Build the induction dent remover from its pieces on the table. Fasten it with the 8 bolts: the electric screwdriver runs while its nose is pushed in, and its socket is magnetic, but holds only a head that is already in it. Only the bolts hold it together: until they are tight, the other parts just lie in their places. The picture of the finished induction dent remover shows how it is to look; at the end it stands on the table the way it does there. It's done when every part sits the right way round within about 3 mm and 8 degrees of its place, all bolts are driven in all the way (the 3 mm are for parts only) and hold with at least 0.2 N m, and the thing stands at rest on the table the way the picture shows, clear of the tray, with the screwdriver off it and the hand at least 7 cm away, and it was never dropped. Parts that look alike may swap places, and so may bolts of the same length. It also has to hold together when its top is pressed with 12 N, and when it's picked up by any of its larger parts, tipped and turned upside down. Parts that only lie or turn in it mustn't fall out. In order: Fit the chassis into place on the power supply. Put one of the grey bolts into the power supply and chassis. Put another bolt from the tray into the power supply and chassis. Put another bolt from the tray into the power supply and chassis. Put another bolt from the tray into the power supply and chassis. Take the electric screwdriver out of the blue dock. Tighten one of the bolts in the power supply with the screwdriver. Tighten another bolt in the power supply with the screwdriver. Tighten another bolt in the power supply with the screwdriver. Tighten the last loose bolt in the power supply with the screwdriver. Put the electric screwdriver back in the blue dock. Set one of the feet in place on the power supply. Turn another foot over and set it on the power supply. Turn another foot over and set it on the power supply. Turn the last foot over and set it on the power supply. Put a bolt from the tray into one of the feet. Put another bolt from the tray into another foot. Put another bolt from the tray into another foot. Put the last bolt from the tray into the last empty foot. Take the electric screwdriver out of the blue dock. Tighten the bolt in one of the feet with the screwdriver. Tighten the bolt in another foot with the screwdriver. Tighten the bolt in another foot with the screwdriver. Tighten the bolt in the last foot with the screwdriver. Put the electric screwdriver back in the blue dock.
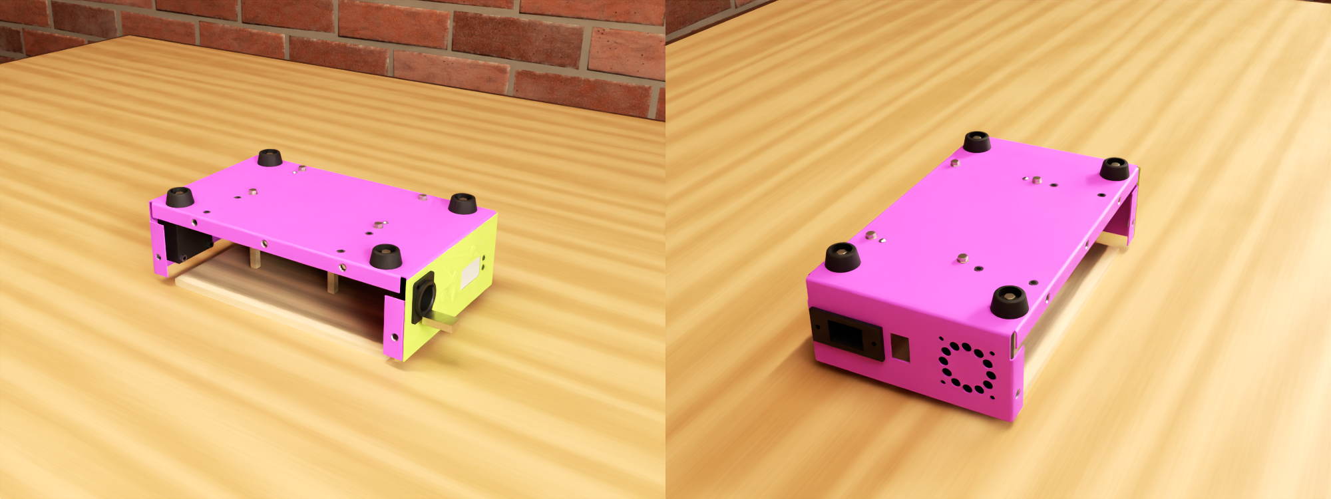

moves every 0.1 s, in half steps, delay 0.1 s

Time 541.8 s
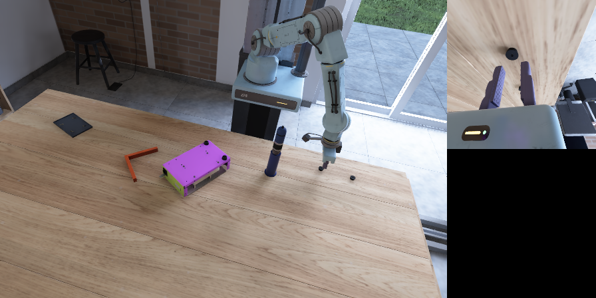C543 R615701449513599495526502597027e582578477

R494518500492500470500
R497520500495500482500
R500520500498500490500
R499518501
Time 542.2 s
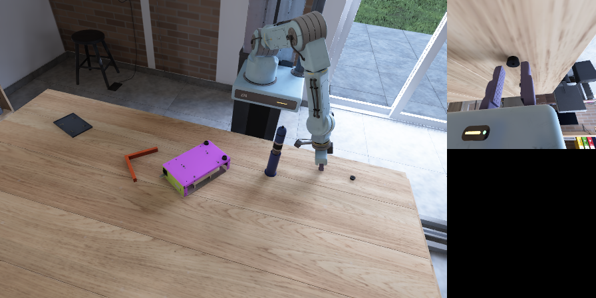C543 R614705449531595491526501597027e569583472

R499512499
R499506496
R500502494
R500500497
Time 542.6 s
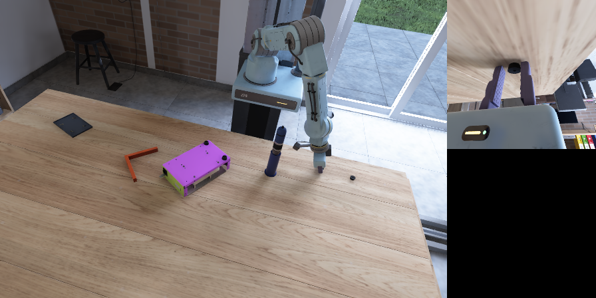C543 R614707448531594491526501596027e569584471

hold
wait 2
R500500500500500500491
hold
hold
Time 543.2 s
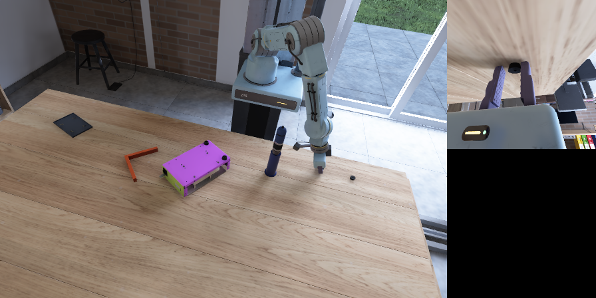C543 R614707448531594491526501596020e569584471

R500500500500500500496
hold
hold
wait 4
R500498500500500506500
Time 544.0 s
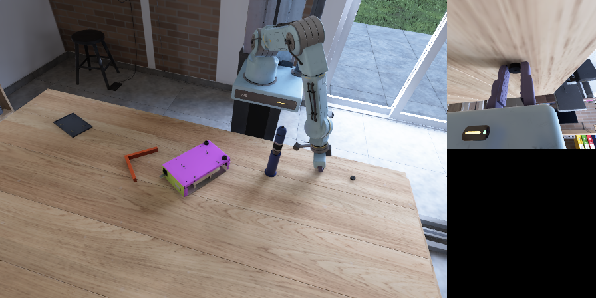C543 R614707448531594491526501596019e569584471

R500496500503500514500
R500496500506500520500
R499496499507500524500
R497496500508500532500
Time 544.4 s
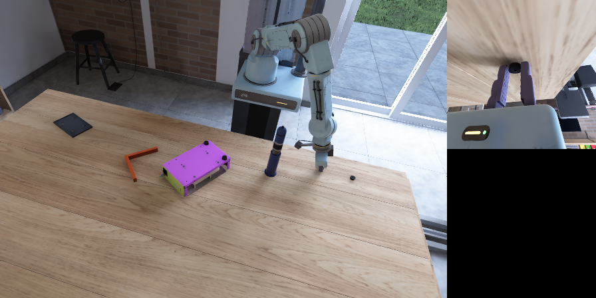C543 R614706448523597493526501596019e574583473

R499494501511500538500
R500494500511500544500
R497496500514500549500
R499496501515500553500
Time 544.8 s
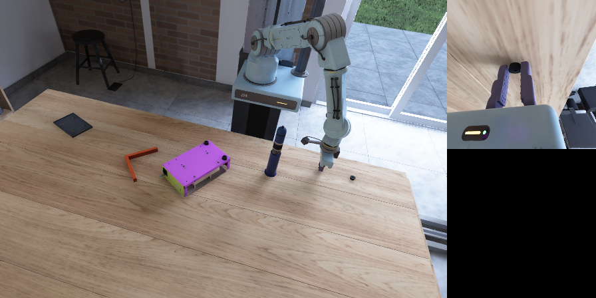C543 R613705448497600500526501596019e588582477

R499496501515500553500
R499496501515498556500
R499498501515498556500
R499500501515500556500
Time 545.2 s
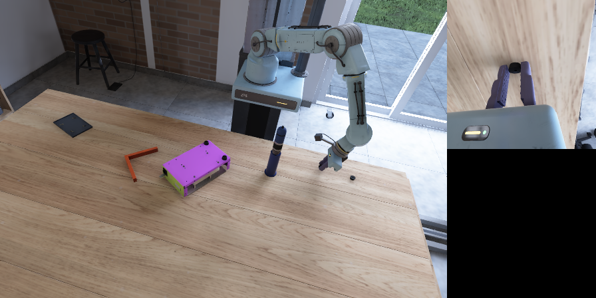C543 R613704448458590511526501597019e606592481

R499502501515500553500
R500504500514500549500
R500504500512500542500
R499504501510500532500
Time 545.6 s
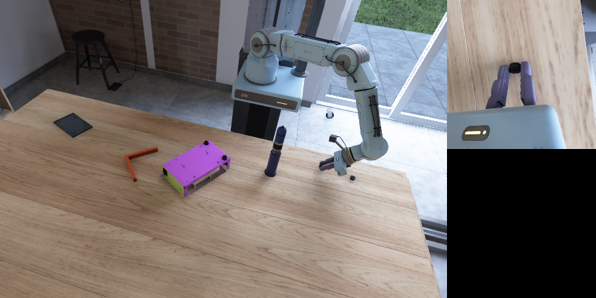C543 R613704448425563520526501597019e622614485

R499506501507500524500
hold
R500504500501498504500
hold
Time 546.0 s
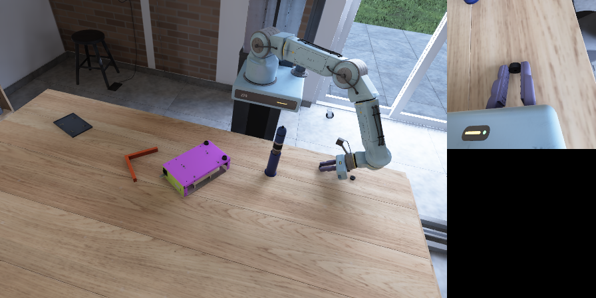C543 R613705449417551522526500597019e624621487

hold
hold
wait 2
R499502499
hold
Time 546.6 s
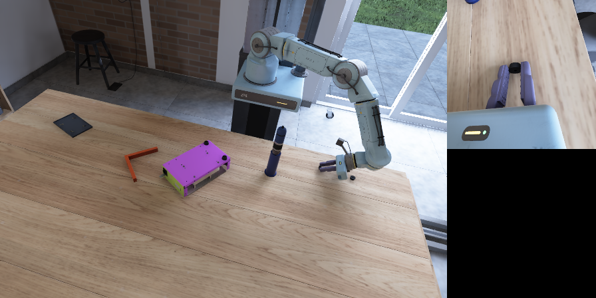C543 R613705449417551522525500597019e625622487

R500502500
R500504500
hold
R500500500
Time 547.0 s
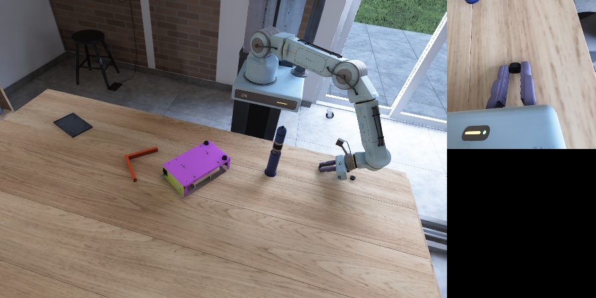C543 R613705448416550522525501597019e625622487

hold
hold
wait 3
R500500500500500500514
R500500500500500500503
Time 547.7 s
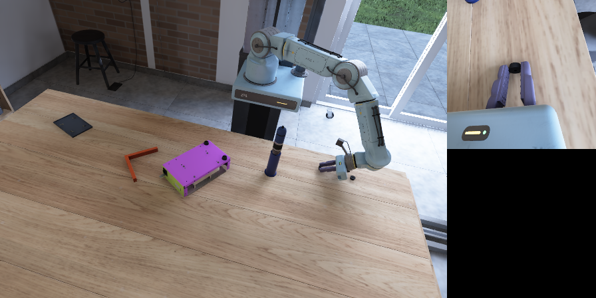C543 R613705448417551522525500597019e624622487

R499500501500500500506
R500500503
R501500504
hold
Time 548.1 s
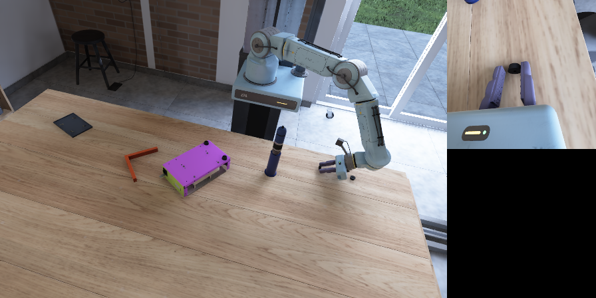C543 R613705449417551522525500597027e624622487

hold
hold
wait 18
R500500500500500497500
R500500500497500492500
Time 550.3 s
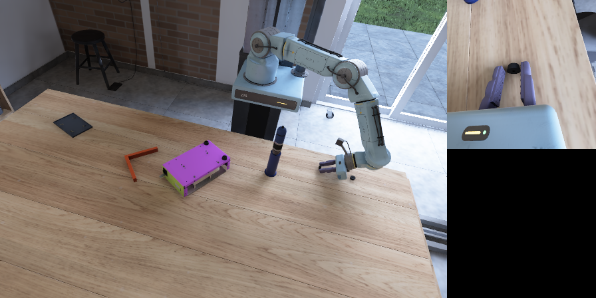C543 R613705449417551522525500597027e625622487

R500500500495500485500
R499500501495500479500
R500500500492500473500
R501500501491502466500
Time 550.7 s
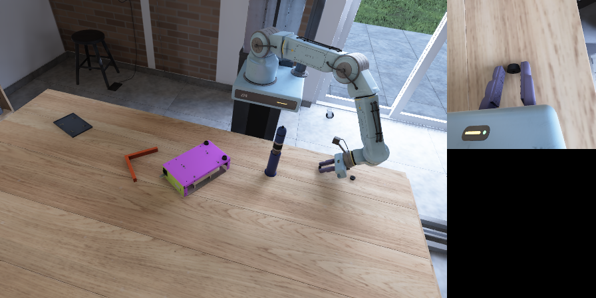C543 R613705449426564519525500597027e621612485

R501500501488502461500
R500498500486500454500
R500498500485500449500
R500498500485500447500
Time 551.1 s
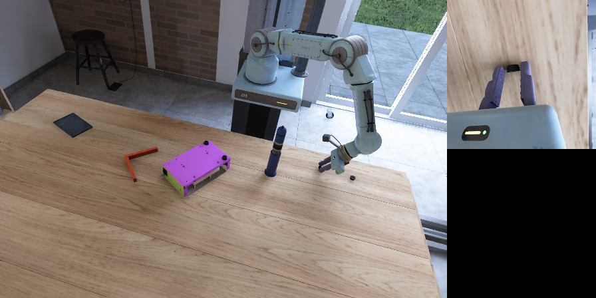C543 R613705449447583513526501597027e613600482

R500498500485500447500
R497500500485500447500
R496502499486500448500
R496502499486500451500
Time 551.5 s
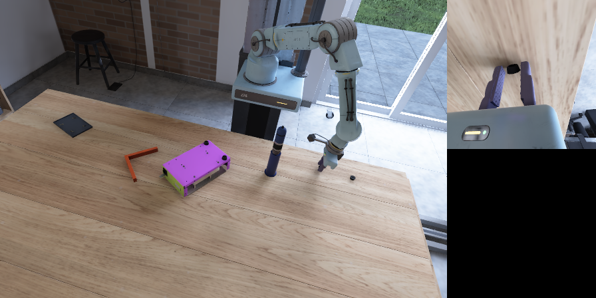C543 R612705450483599503526501597027e597585479

R497502500488500455500
R497502500488500458500
R497504497490500465500
R499506499491500469500
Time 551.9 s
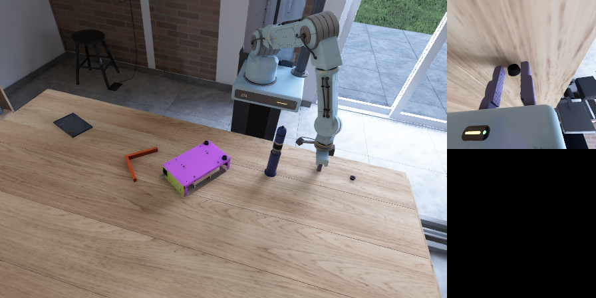C543 R612706449516599494527501596027e580581475

R500506500494500472500
R499502499494500477500
R501502499495500482500
R503502500497500486500
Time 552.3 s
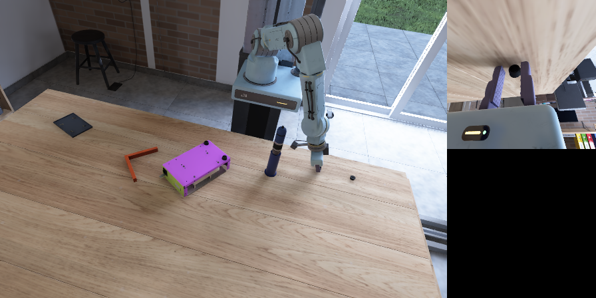C543 R612706449534594489527501596027e568583471

R500504500497500492500
hold
R500500500
hold
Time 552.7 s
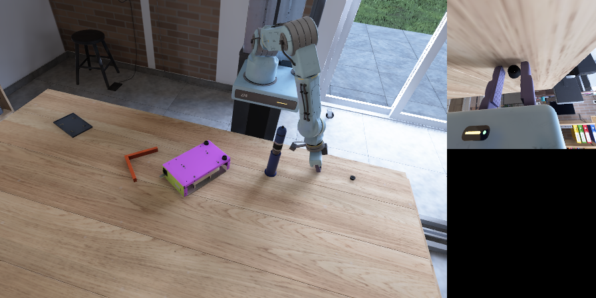C543 R612707449539591488527502596027e564585470

hold
R500500500501500499488
hold
hold
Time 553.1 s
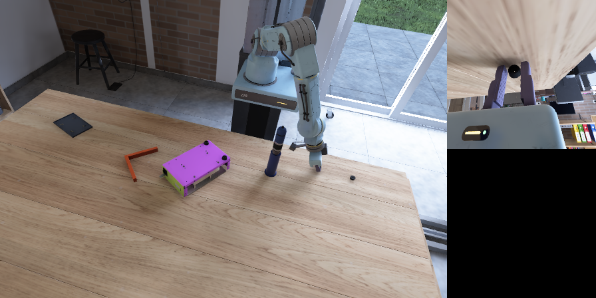C543 R612707449539591488527501596019e562585470

hold
hold
R500500500500500500494
hold
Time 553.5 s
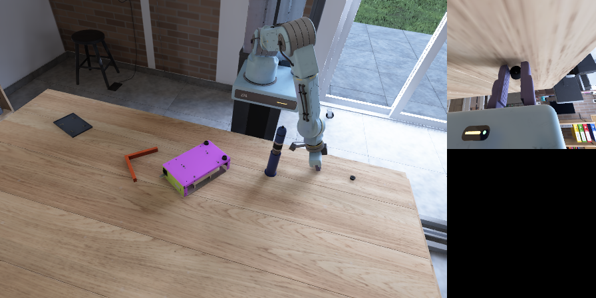C543 R612707449539591488527501596019e562585470

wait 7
R500496500
R500488500
R500480500
R500474500
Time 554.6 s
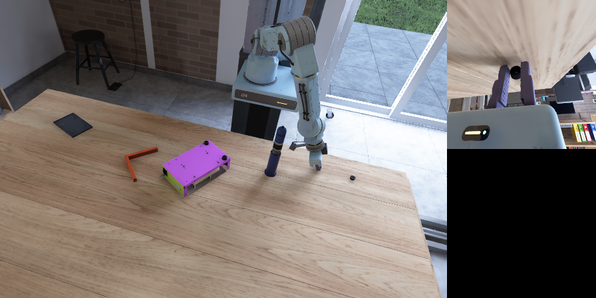C543 R612705449539591488527501596018e562584470

R500468500
R500462500
R500452500
R499448501
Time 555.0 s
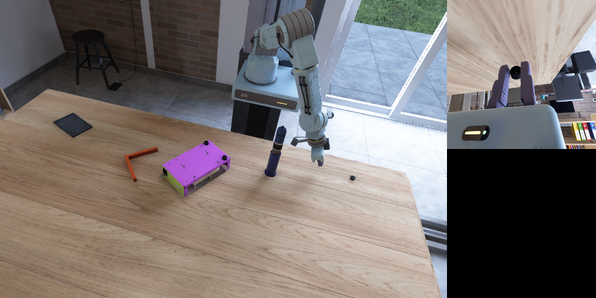C543 R612698449539591488527501596018e560579473

R501440501
R501434499
R500432500
R499432501
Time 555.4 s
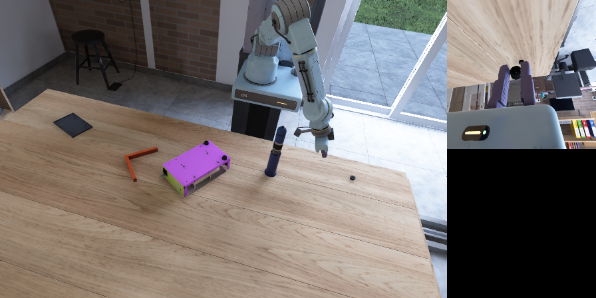C543 R612683449539591488527501596018e553568480

R500438500
R500450500
R501470499
R500488500
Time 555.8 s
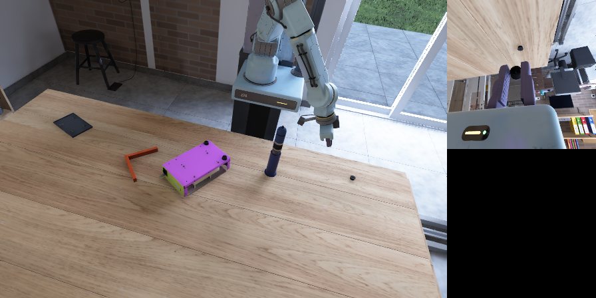C543 R612671449539591488527501596018e548562485

hold
hold
hold
B500503500
B500513500
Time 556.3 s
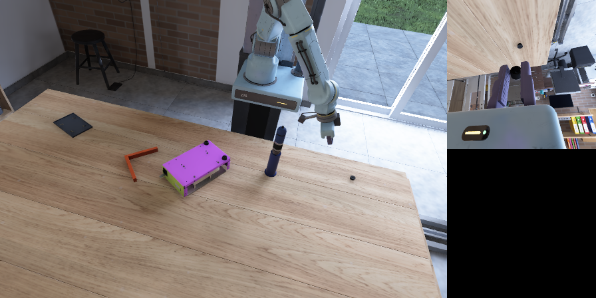C543 R612671449539591488527501596018e548562485

B500528500
R504502499 B500541500
B500548500
B500548500
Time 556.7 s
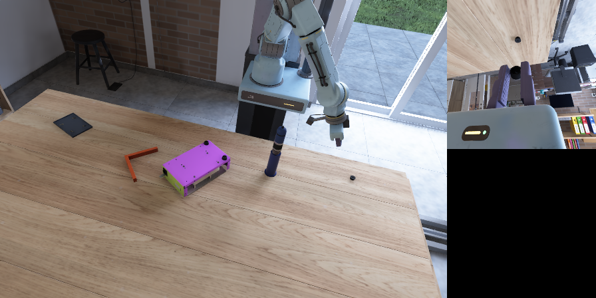C543 R625671446539591488527501596018e564562481

B500540500
B500527500
B500511500
hold
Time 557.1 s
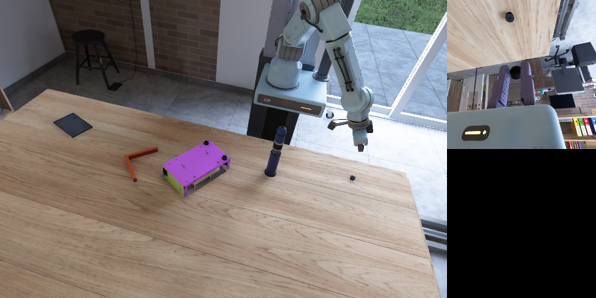C543 R640671442539591488527501596018e576562478

hold
hold
hold
hold
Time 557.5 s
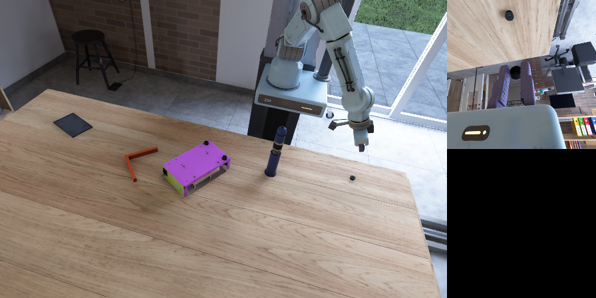C543 R639671442539591488527501596018e575562478

hold
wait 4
R500494500
R499482501
R494466500
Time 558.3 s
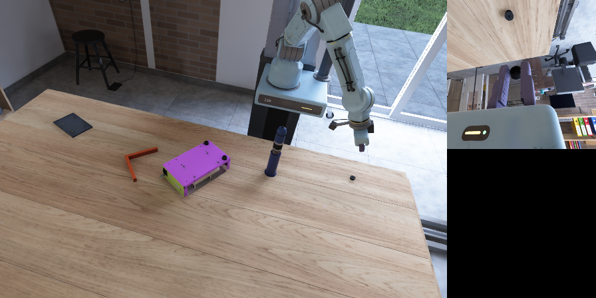C543 R639670442539591488527501596018e575562478

R490452499500500503500
R482442496503498506500
R470432493504498510500
R455428489503498514500
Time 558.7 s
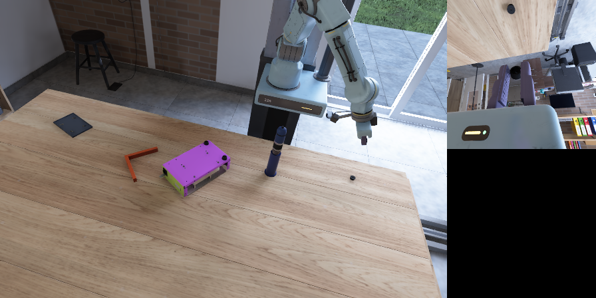C543 R637661442537592489526501596018e571557483

R438430490506496520500
R422434486507494524500
R412444485508494527500
R405452483506494531500
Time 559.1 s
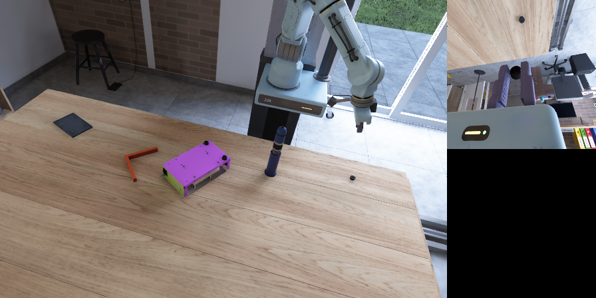C543 R622644439522597494523501597018e566548495

R399462480508494532500
R395470479508494532500
R394474478506492534500
R392478479506492534500
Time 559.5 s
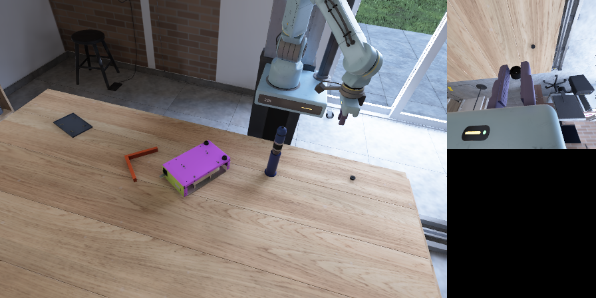C543 R600636435499600499519501598018e566545498

R391484478505492535500
R389490479506494537500
R392494479505494535500
R391498478505492535500
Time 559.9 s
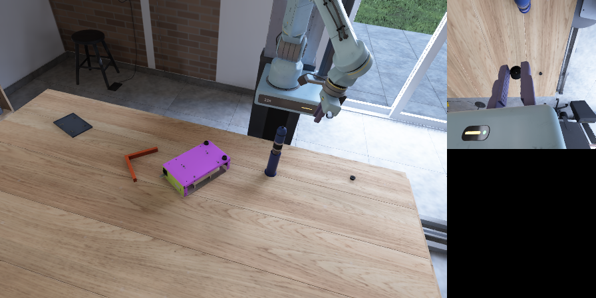C543 R579632431477597503514501599018e566545498

R386502479503492537500e491514483
R391506481503492537500
R391510478502492535500
R392514476502492535500
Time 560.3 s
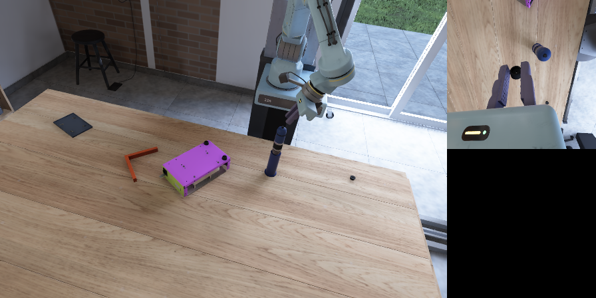C543 R553632426450586504508500600018e565549494

R394520478502492535500
R395524479502492535500
R398526479501492534500
R396532478499492535500e481540462
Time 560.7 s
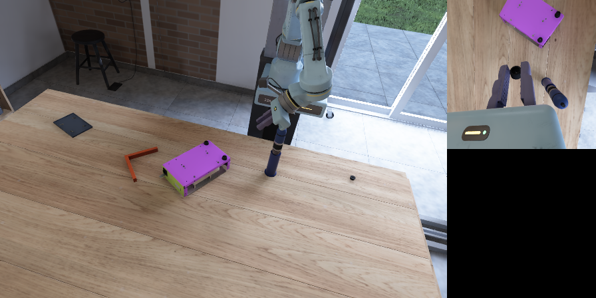C543 R533636422432573502504500600018e563553489

R401538479501492534500
R403546479499492533500
R408550478499492533500
R413554480499494530500
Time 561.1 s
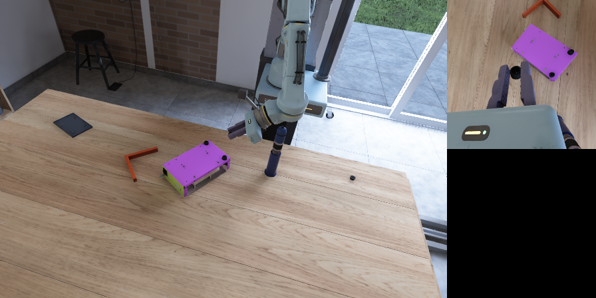C543 R509645417415552498498501600018e559566478

R418562482499494527500
R423568484499492527500e475580457
R433576486499492524500
R443580487500494520500
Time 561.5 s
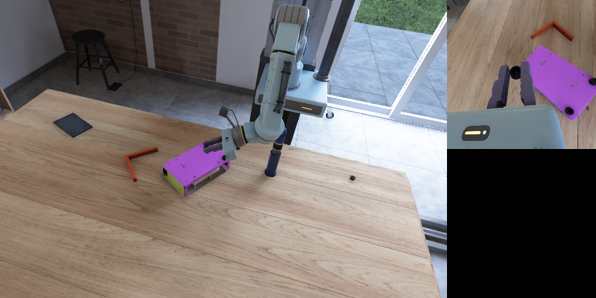C543 R491658414406534495495501600018e554583469

R457578487499496516500
R469576489500496511500
R480568495499496507500
R489562497499498504500
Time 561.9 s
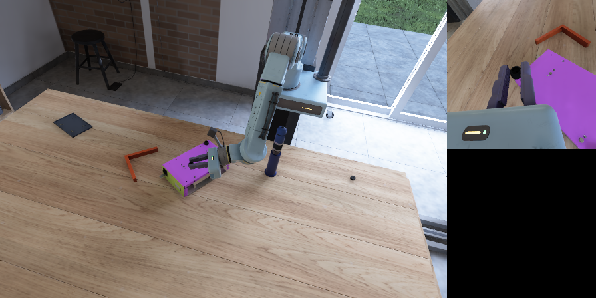C543 R482674412403524493492500600018e551600462

R491552497500498503500e490550490
R496544499
R497530500
R500520500
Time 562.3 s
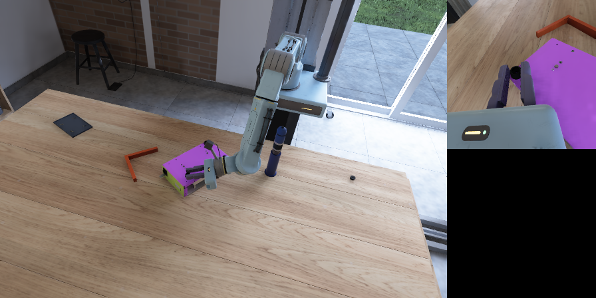C543 R480684411403522492492500600018e550607461

hold
hold
hold
hold
